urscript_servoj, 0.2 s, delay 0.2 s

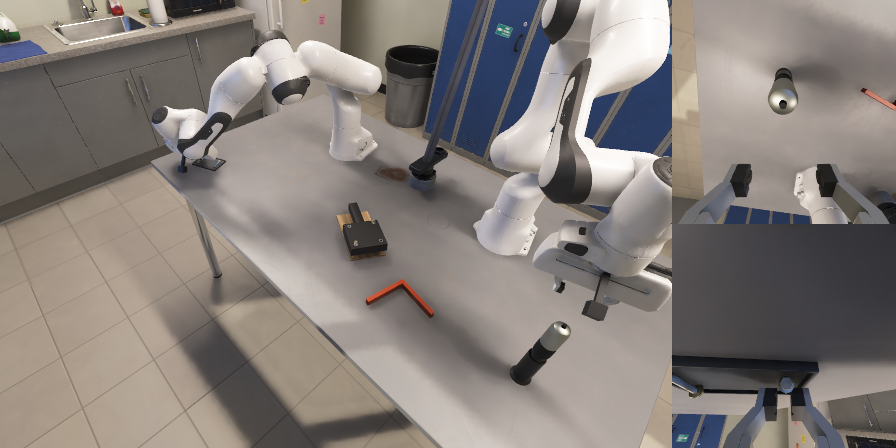R joints 13 62 -49 98 25 55 110, 555 -715 22, -41 -22 -88, 48 -88 0, 11. L joints -40 -18 4 146 2 52 -22, 405 603 282, 0 0 -100, 25 -97 0, 56. Camera 1023 556 841, -51 -51 -69, -72 69 2
servoj([0.2265, 1.0871, -0.8562, 1.7110, 0.4439, 0.9547, 1.9142]) # right
rq_move(219) # right
servoj([-0.6928, -0.3180, 0.0760, 2.5495, 0.0326, 0.9062, -0.3836]) # left
rq_move(76) # left

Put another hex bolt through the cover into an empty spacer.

servoj([0.2326, 1.0846, -0.8548, 1.7223, 0.4457, 0.9491, 1.9145]) # right
rq_move(221) # right
